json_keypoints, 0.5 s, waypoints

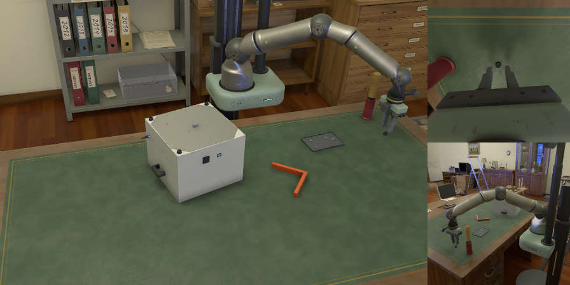R 508 489 40, -1 0 -100, 100 8 -1, 28. Base. Camera 1849 -665 1065, -78 24 -57, 28 96 2
{"arm": {"points": [508.5, 489.8, 160.0, 484.0, 487.5, 40.2, 531.5, 491.5, 39.9]}, "base": [0.0, 0.0, 0.000]}

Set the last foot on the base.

{"arm": {"points": [508.3, 490.0, 134.8, 497.0, 489.8, 14.9, 516.9, 491.5, 14.7]}}
